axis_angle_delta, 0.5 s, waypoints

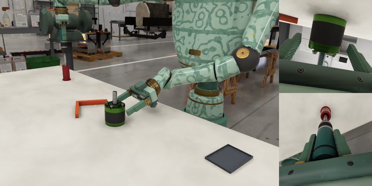R 438 -659 243, 0 0 -100, -24 -97 0, 35. L 527 -36 55, 91 -17 -37, 18 98 1, 96. Base. Camera 1001 544 367, -66 -68 -33, -73 69 3

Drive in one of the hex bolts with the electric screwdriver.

right position: 0.9 6.6 3.5; rotation: 0.41 -0.83 -0.38 0.1; gripper: 0.0
left position: 2.8 -0.5 -1.4; rotation: -0.40 0.91 -0.10 0.3; gripper: 5.6
base: 0.0 0.0 0.0
